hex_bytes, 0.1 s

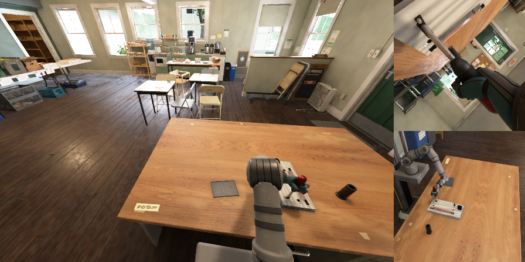R 515 582 310, 54 6 -84, 84 7 54, 0, tips 30 55 85, 16 30 60, 4 29 59. Base. Camera 733, 0 59 80, 100 0 0

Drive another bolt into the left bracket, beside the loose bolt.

8098027FC800800800FFF800800800800800800800800800800800800
